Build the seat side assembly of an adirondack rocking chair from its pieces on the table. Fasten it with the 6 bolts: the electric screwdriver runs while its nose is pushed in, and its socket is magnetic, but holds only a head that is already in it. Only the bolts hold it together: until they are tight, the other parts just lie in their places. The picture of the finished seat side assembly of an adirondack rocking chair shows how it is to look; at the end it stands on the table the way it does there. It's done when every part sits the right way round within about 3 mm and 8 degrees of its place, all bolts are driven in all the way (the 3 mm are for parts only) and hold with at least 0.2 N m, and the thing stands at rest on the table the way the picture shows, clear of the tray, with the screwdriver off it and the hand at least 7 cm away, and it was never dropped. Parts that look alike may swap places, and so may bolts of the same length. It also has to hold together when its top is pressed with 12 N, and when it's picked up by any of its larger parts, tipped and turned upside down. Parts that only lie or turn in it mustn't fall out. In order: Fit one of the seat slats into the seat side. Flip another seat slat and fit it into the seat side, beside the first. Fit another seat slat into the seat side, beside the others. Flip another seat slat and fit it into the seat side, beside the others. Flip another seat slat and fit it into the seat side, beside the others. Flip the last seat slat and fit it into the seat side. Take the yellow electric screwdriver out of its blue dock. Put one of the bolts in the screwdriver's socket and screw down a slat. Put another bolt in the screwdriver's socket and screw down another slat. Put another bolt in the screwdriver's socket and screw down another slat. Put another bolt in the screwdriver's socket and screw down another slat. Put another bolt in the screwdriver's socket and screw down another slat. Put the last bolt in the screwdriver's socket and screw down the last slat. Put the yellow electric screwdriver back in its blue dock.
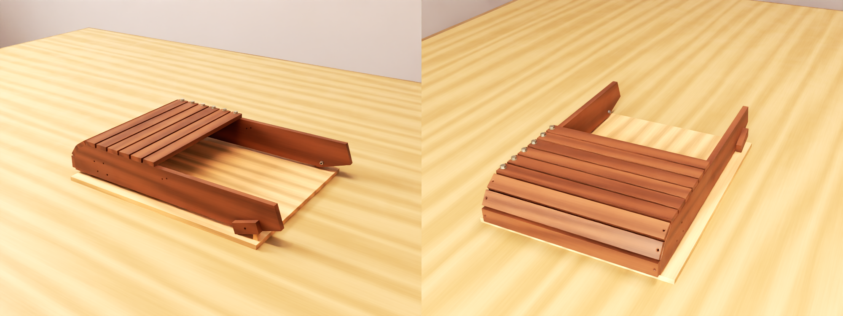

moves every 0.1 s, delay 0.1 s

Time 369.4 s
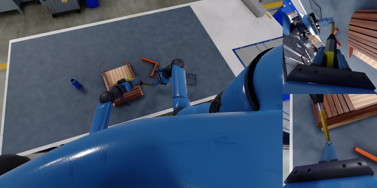C568 R521706351444581483472501596002e550648281 L492676346556547568426566514038e445649227

L501498501
L500499502
L499500502
L498500500
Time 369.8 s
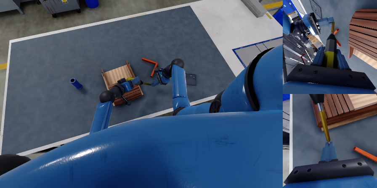C568 R521706351445581483472501596002e550648281 L493676346556547568427567514038e445649228

L498500499
L499500498
L501499498
hold
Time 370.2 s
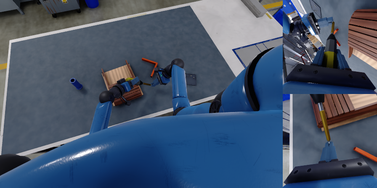C568 R521706351444581483472501596002e550648281 L492676346556547568427566514038e445649227

L501499500
hold
L501499500
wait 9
L500500499
L499500499
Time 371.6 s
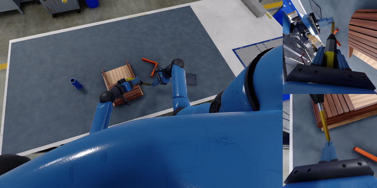C568 R521706351445581483472501596002e550648281 L492676346556547568426566514038e445649227

L500499498
L502498498
L502498500
L502498502
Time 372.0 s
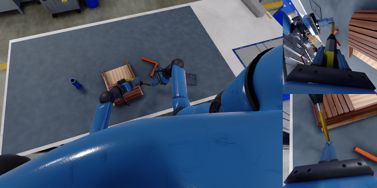C568 R521706351444581483472501596002e550648281 L492676345556547568426566514038e445649227

L500498503
L499499502
L498500501
L498500500
